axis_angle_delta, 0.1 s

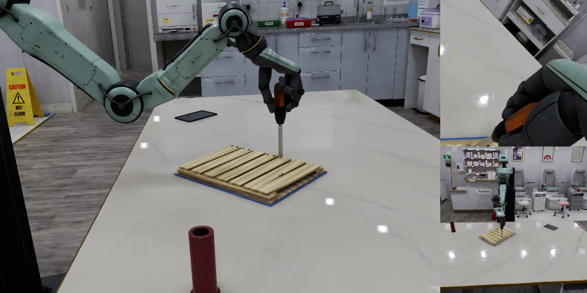R 757 150 172, 2 0 -100, 87 49 2, 19, tips 19 36 148, 30 73 150, 8 76 150, -14 52 67. Base. Camera 870 -999 445, -23 92 -32, 97 22 -5

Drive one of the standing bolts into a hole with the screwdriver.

position: 0.0 0.0 -0.5; rotation: -0.31 0.95 -0.04 0.4; gripper: 0.4; thumb: 0.5 3.9 -1.6; index: -0.4 -2.1 -0.8; middle: -0.1 -2.0 -0.9; ring: 0.0 0.0 0.0
base: 0.0 0.0 0.0
